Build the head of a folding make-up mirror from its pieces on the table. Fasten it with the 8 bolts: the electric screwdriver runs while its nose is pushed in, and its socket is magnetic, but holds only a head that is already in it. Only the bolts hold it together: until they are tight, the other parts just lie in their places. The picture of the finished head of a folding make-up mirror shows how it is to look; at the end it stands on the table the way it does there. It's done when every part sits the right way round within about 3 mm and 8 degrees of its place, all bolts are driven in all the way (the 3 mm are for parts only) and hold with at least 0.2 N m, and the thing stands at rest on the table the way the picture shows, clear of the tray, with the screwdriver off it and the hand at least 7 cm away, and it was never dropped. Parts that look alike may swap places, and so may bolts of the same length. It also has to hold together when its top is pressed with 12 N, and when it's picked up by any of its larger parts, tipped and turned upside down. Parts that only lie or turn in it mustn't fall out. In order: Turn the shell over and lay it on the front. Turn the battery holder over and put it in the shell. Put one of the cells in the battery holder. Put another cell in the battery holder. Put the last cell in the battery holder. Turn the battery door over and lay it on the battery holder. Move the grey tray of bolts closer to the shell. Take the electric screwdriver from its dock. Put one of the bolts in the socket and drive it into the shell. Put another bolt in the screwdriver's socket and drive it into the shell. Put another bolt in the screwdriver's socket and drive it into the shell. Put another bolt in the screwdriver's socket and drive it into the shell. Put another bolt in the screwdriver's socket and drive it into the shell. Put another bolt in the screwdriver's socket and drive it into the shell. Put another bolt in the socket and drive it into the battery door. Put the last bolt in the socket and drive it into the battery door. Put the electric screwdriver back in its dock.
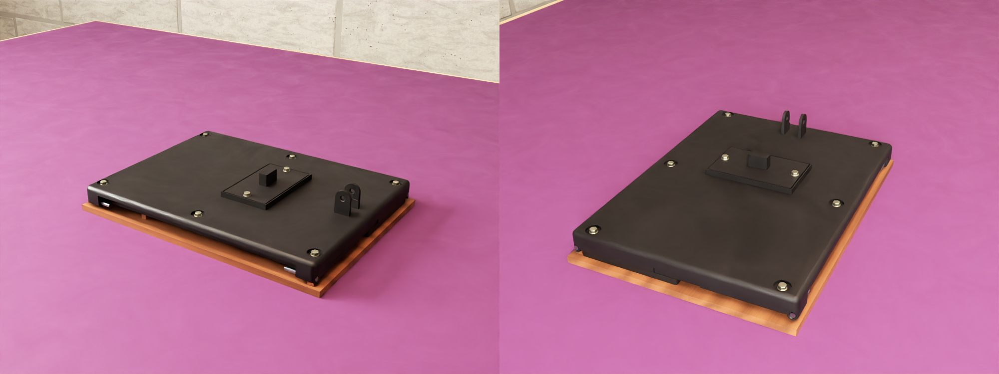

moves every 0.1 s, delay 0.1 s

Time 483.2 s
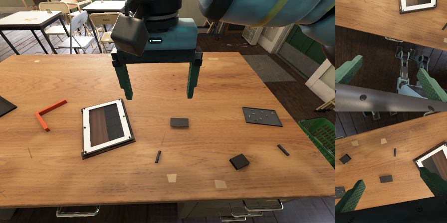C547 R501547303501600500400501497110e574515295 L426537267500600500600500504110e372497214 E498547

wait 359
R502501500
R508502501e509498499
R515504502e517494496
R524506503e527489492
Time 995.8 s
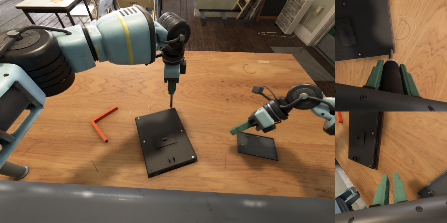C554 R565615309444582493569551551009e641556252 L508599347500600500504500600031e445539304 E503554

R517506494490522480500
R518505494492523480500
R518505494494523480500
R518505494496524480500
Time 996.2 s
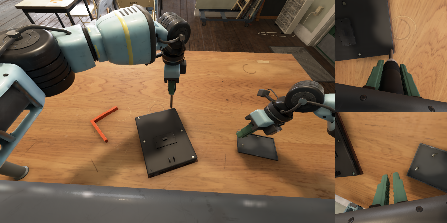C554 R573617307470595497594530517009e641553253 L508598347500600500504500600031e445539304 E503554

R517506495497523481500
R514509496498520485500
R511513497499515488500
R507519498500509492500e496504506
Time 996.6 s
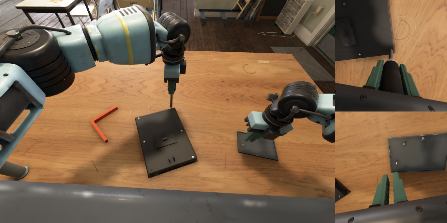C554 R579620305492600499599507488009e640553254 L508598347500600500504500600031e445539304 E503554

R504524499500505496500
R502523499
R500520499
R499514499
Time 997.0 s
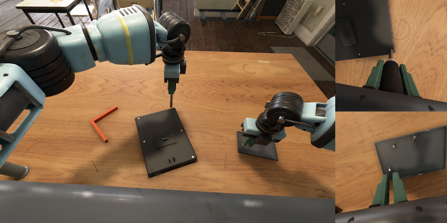C554 R582630304500600499598499478009e638557257 L508598347500600500504500600031e445539304 E503554

R500509499
hold
hold
hold
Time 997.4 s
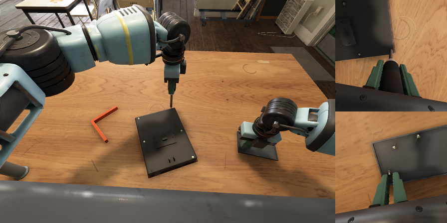C554 R582634304500600499598500478009e638558257 L508598347500600500504500600031e445539304 E503554

hold
hold
hold
hold
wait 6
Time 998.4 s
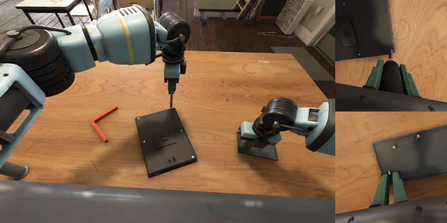C554 R582634304500600499598500479009e638558257 L508598347500600500504500600031e445539304 E503554

hold
hold
hold
hold
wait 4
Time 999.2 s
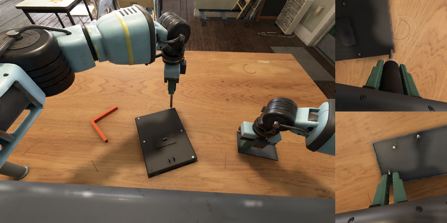C554 R582634304500600499598500479009e638558257 L508598347500600500504500600031e445539304 E503554

hold
hold
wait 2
R499503499 L501501500
R498507499500501500500 L502504500
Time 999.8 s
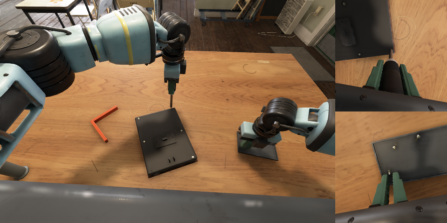C554 R582634304500600499598500479009e638558257 L508598347500600500504500600031e445539304 E503554

R498507499 L504506499
R499504499500500499497 L504505500
L503504500
R500500500500500500500 L501504500
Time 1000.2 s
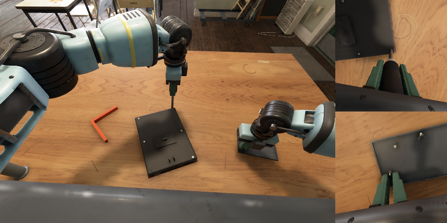C554 R581636303501600499598499478002e637559257 L510601347499600500504500600031e446540304 E503554

L500503501
L500501502
L500501503
R500500501 L500500503
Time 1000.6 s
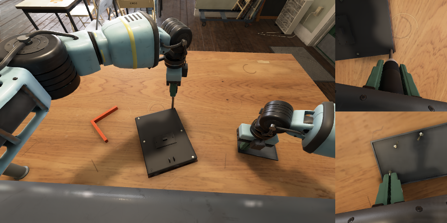C554 R581636304501600499597499478002e637559257 L510602348499600500504500600031e447541304 E503554

R500500502
R501500503 L500499500
R501500503 L499499499
R500500501500500500506 L498499498
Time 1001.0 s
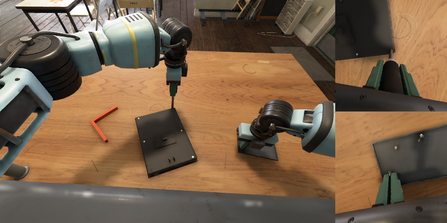C554 R581636304501600499597499478002e637559258 L510602348500600499504501600031e447541304 E503554

L498500498
hold
R500500498 L500500500
L501500501
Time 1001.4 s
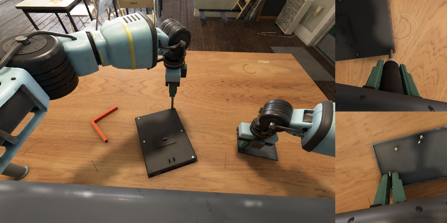C554 R581636305501600499598499478007e637559258 L509602348500600500504500600031e446541304 E503554

R500501500 L501500501
R500503501
hold
hold
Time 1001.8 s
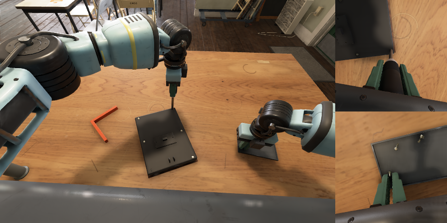C554 R581637304501600499597499478007e637559258 L510603348500600500504500600031e447541304 E503554

R500500500500500500497
hold
R499500500500500500504
hold
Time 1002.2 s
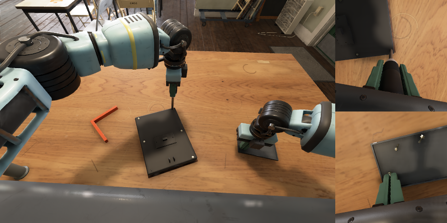C554 R581637304501600499597499478001e637559258 L510603348500600500504500600031e447541304 E503554

R500500500
hold
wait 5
L500500500
R500500501 L500502500
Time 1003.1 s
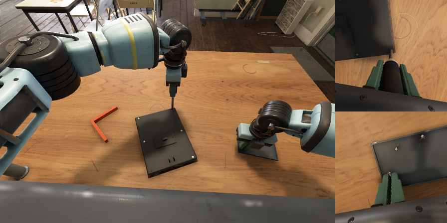C554 R581637304501600499597499478004e637559258 L510603348500600500504500600031e447541304 E503554

R500501502 L500504500
R500501502 L500504500
L500505500
R500502501 L500505500
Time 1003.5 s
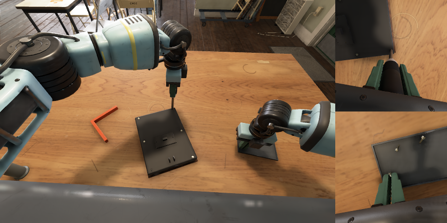C554 R581637305501600499598499478004e637560258 L510603348500600500504500600031e447542305 E503554

hold
hold
hold
R500502501500500500497 L499504500
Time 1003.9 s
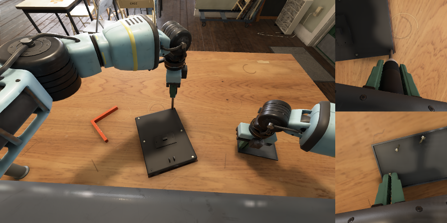C554 R581637305501600499598499478004e637560258 L510604348500600500504500600031e447542305 E503554

hold
R501502500
hold
L500505500
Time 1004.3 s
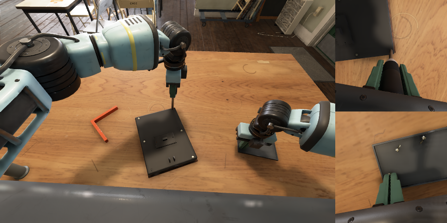C554 R581637305501600499598499478001e637560258 L510604348500600500504500600031e447542305 E503554

R501502500500500500507
hold
hold
hold
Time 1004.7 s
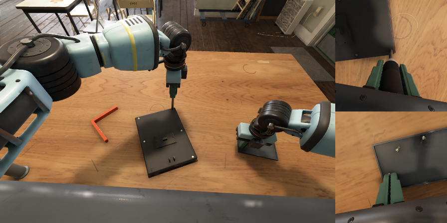C554 R581637305500600499598499478002e637560258 L510604348500600500504500600031e447542305 E503554

hold
hold
R501501500
R501498500
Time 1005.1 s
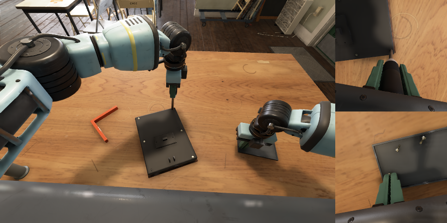C554 R581637305501600499598499478002e637560258 L510604348500600500504500600031e447542305 E503554

R501490500 L500504500
R500481500
R500470500e505485498 L500504501
R499463500500498502500
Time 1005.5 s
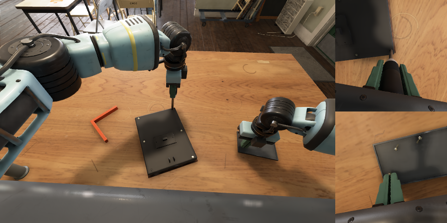C554 R581631305501600499598499478002e638556257 L510604348500600500504500600031e447542304 E503554

R494469502500492507500 L500505500
R489481503499485512500 L500505500501500500500
R487490504500480516500
R485494506502477518500 L499504501
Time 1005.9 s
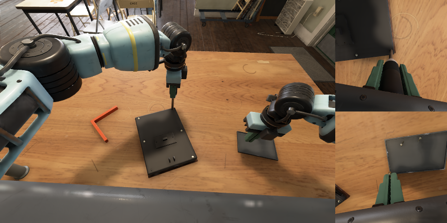C554 R578619306488599498599512494002e641553255 L510604348500600500504500600031e447542305 E503554

R484495507504477519500
R484495506505477519500
R484495506507478520500
R485494505509478520500 L500504500
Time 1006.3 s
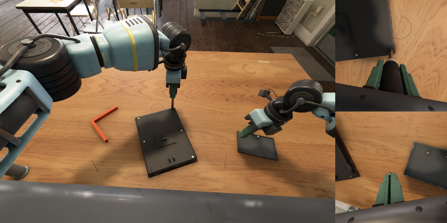C554 R571617308461592495587539529002e641555253 L510604348500600500504500600031e447542304 E503554

R485494505510479520500
R485494505511480520500
R484494506513481520500
R484493506514482521500e497510501
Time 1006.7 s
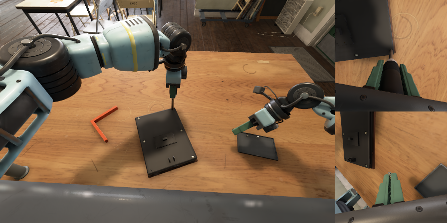C554 R564614310436577491558555560002e640559252 L510604348500600500504500600031e447542304 E503554

R485493505515484521500
R485493505517485521500
R485493505518486521500
R486493506519487521500
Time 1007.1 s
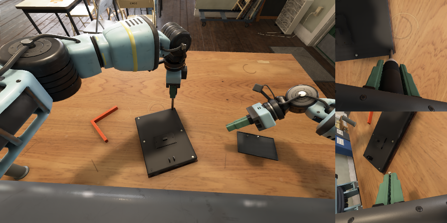C554 R557610312417555489523551583002e638566252 L510604348500600500504500600031e447542304 E503554

R487493506519489521500
R487493506520491521500
R487493506521493521500
R487492505521494521500
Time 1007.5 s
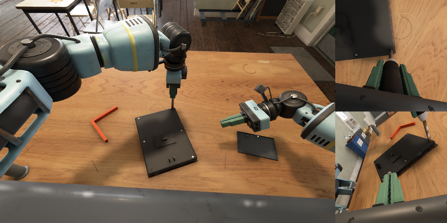C554 R551607315405529488496526596002e633576253 L510604348500600500503500600031e447542304 E503554

R490493504517496517500
R493496503512498513500
R497498502507499507500
hold
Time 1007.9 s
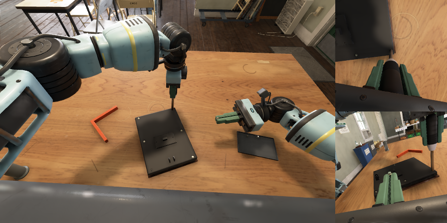C554 R547604316401508487487501599002e628583254 L510604348500600500504500600031e447542304 E503554

hold
hold
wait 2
L500503501500499500500
L499500500500497500500
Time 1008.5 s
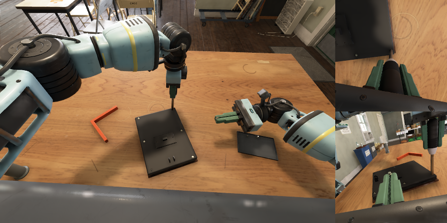C554 R547604317401508487487500599002e628583254 L510604348500600500504500600031e447542304 E503554

L499499500501496500500
R499500500 L499499500501496500500
L500496501500496500500
L500493501
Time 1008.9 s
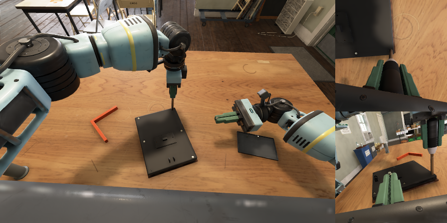C554 R547604316401508487487500599002e628583253 L510604348500600500498500600031e446542304 E503554

L500492500
hold
hold
hold
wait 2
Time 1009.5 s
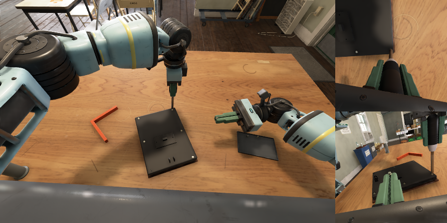C554 R547604316401508487487500599002e628583253 L510602348500600500497500600031e446541304 E503554

L500497500
L500494500
L500487500
L500480500
L501473498
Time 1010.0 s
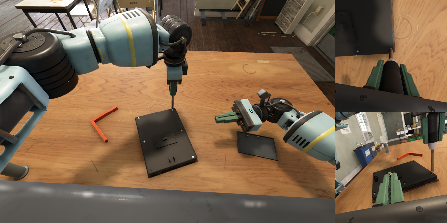C554 R547604316401508487487500599002e628583253 L510598348500600500497500600031e446538304 E503554

L504469494
L509469488500501500500
L515470482500502500500e506480498
L520472476500502500500
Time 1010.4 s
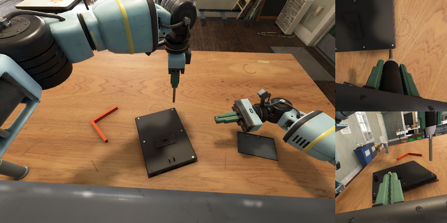C554 R547604316401508487487500599002e628583253 L513585344500600500498500600031e447530304 E503554

R499500500 L523475472500502500500
R495500500 L524478470499503500500
R490501499 L523480471499503500500
R485501497 L522483472500502500500
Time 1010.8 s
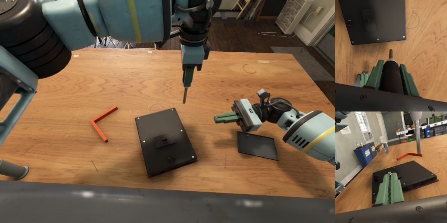C554 R545604316401508487487500599002e628583254 L522575332500600500502500600031e452524302 E503554

R481500496 L520488474
R480500497e496501505 L517495478500501500500
R482501498 L513499483
R486502499 L509502488
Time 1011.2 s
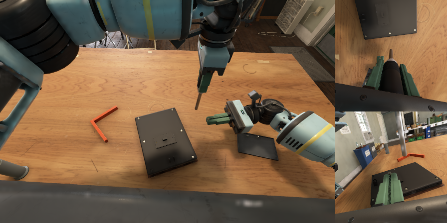C554 R537605315401508487487500599002e626584255 L531571321500600500504500600031e457522301 E503554

R490502499 L506501493
R494501500 L504500496
R498500500 L502500498
hold
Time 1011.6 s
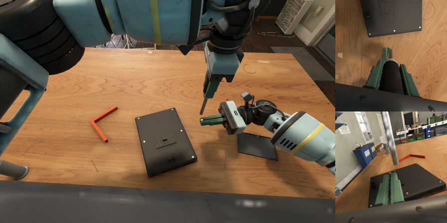C554 R533605315401508487487500599002e625585256 L533571318500600500504500600031e458522301 E503554

hold
R500500500500499500500
hold
hold
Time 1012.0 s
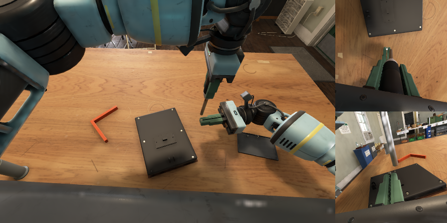C554 R534605315401508486486500599002e625585256 L533571318500600500504500600031e458522301 E503554

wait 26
L500500498
L500502496
L501504494
L501506493
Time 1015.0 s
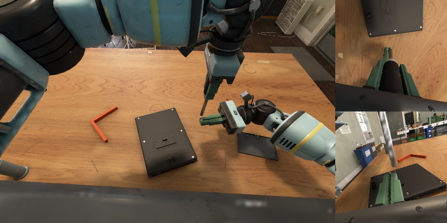C554 R533605315401508486486500599002e625585256 L533572317500600500504500600031e458523301 E503554

L501505494
L500504497
L500502499
L500501499
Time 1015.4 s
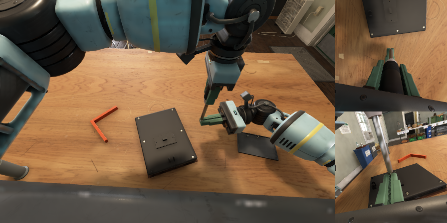C554 R533605315401508486486500599002e625585256 L534574315500600500504500600031e458524301 E503554

hold
L501500498
L501501498
hold
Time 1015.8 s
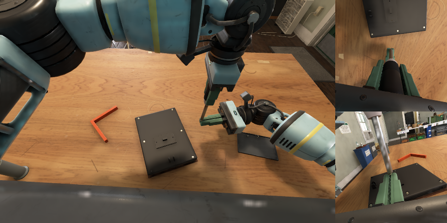C554 R533605315401508486486500599002e625585256 L534575315500600500504500600031e458524301 E503554

hold
R500498500 L500502500
L500503500
L499504501
L499505501
L499505500
